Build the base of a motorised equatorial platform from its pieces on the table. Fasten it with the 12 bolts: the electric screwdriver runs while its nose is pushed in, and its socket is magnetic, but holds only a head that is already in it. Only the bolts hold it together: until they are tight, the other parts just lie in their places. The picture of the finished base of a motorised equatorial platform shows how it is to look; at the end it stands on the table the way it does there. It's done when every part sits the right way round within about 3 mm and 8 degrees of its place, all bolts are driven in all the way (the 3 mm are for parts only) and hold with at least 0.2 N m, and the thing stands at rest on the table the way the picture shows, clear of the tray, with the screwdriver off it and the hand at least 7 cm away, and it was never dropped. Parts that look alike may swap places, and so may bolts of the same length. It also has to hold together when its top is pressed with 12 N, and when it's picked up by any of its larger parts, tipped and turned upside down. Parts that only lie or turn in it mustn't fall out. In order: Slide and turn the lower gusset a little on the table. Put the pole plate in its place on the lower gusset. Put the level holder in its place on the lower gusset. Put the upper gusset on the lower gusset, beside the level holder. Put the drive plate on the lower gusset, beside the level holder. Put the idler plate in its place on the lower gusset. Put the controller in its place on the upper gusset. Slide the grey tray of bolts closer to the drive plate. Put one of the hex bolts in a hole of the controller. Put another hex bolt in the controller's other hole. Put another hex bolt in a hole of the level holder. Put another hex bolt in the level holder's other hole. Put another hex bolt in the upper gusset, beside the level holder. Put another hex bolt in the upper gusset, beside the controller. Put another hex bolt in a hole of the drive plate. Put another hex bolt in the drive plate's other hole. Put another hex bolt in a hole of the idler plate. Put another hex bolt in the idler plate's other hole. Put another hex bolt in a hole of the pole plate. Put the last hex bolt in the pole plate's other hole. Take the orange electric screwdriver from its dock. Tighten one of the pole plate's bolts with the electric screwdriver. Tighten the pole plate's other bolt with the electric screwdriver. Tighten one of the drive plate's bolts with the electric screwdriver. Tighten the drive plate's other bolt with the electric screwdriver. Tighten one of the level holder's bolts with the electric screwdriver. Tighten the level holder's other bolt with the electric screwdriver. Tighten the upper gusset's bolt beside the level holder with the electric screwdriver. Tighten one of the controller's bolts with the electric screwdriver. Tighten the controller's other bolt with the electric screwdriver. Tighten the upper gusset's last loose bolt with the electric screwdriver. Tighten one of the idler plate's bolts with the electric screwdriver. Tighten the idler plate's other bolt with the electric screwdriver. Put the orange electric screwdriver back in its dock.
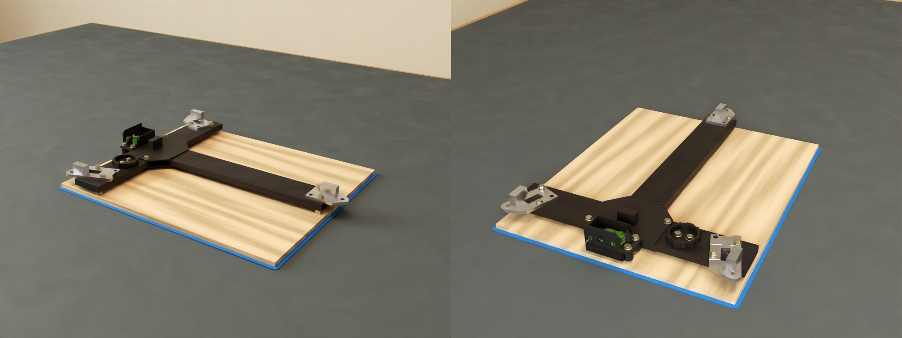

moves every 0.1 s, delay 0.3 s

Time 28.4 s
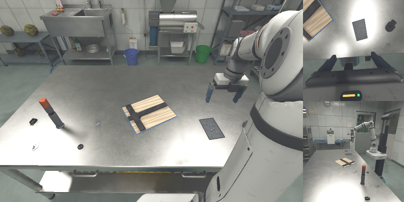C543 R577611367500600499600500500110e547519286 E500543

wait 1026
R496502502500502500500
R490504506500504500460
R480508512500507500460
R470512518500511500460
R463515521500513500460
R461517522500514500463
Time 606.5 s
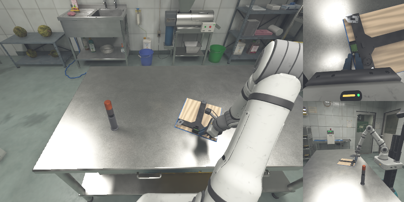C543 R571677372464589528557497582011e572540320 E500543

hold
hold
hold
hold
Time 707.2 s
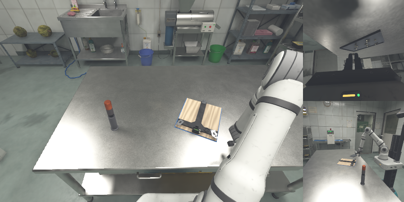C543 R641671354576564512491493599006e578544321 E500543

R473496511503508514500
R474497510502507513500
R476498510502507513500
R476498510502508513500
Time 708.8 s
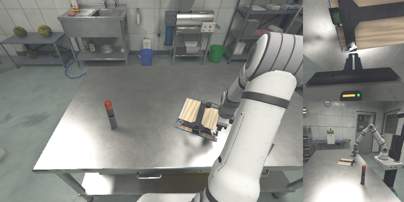C543 R593668373509600504546492589006e564536318 E500543

R490512503501503506500
R495510501
R499507500
hold
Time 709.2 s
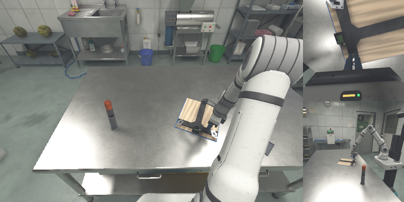C543 R582672378490599507556499583006e565539323 E500543

hold
hold
hold
hold
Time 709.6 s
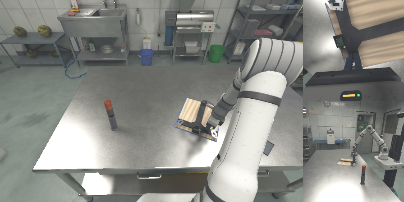C543 R581675378489599508557500582006e566541324 E500543

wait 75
R500501500
hold
R500502500
R500502500
R500502500
R500502500
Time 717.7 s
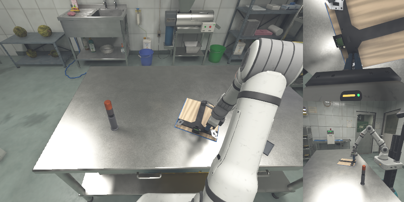C543 R581675378489599508557500582006e566541324 E500543

hold
hold
hold
hold
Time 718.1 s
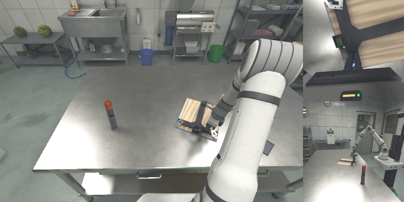C543 R581676378489599508557500582006e566541325 E500543

hold
hold
hold
hold
hold
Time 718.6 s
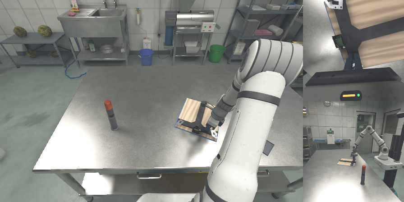C543 R581676378489599508557500582006e566541325 E500543

hold
hold
hold
hold
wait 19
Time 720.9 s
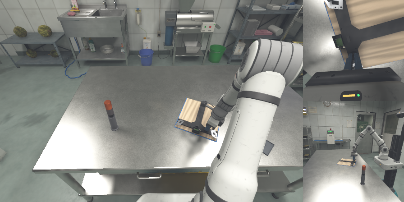C543 R581676378489599508557500582006e566541325 E500543

hold
hold
hold
hold
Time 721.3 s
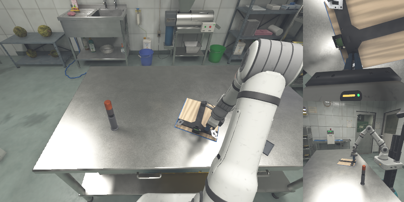C543 R581676378489599508557500582006e566541325 E500543

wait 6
R500500500500500500505
hold
hold
hold
hold
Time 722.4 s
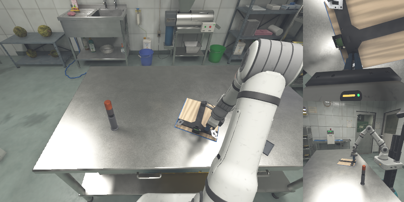C543 R581676378489599508557500582011e566541325 E500543

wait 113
R500499499
R500495499
R501490500
R504484499499501499500
R509483497496502497506
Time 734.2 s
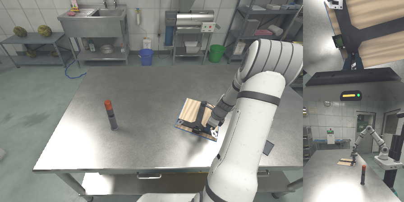C543 R581676378489599508557500582011e566541324 E500543

R518486494492504494500
R526491492489506492500
R530494491488507490500
R532496490487508490500
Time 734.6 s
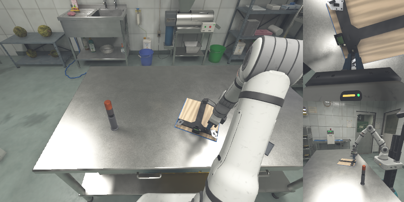C543 R583670377491599505558501582011e565538321 E500543

R532497490486508490500
R533498490486507489500
R533499490486507489500
R532500490486508489500
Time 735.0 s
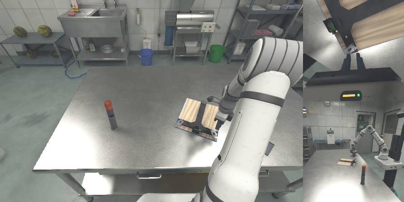C543 R598667373505599485568507573017e568541324 E500543

R532501490486508489500
R532501490486507490500
R532502490486507490500
R532503490486507489500
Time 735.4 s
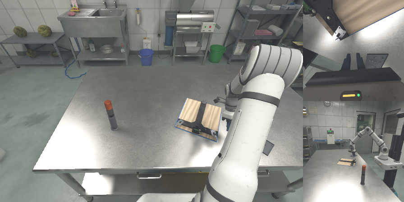C543 R610667369516593466576510564017e571547328 E500543

R532503490487507489500
R532504490487507490500
R532505490486507490500
R532507490486507489500
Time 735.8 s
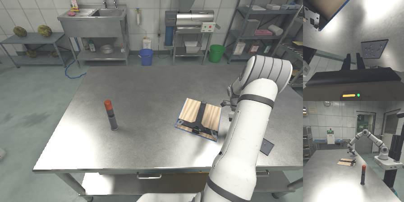C543 R626668364526578443585510552017e579560336 E500543

R532507490487507489500
R530508490487507490500
R524511492489506492500
R517513494493504494500
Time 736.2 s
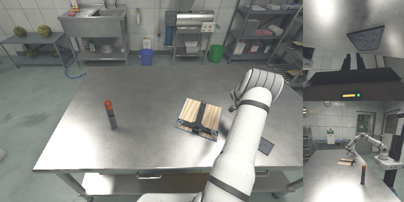C543 R641670359529561426591505540017e587576342 E500543

R509511497496501497500
R503507499
R501504500
R500501500
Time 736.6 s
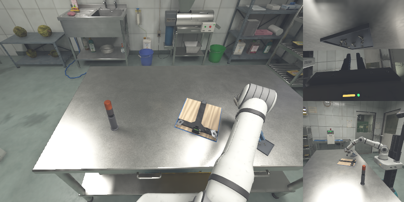C543 R649674357528548417595501533017e592588344 E500543

hold
hold
hold
hold
